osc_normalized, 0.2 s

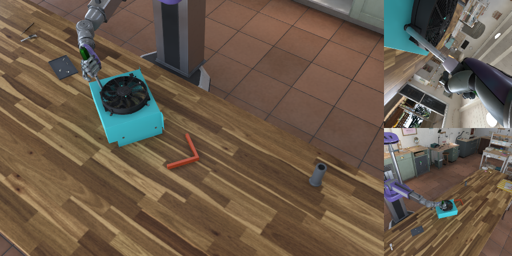R 815 299 260, 97 17 -20, -17 98 1, 0, tips 35 64 103, 19 32 75, 5 29 74, -8 26 69, -18 29 64. Base. Camera 1487 1307 1344, -51 -37 -77, -59 81 0

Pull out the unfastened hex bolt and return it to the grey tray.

[0.000, 0.000, 0.000, 0.000, 0.000, 0.000, 1.00, 0.000, 0.000, 0.000, 0.000, 0.000, 0.000, 0.000, 0.000, 0.000, 0.000, 0.000, 0.000, 0.000, 0.000, 0.000, 0.000, 0.000, 0.000]
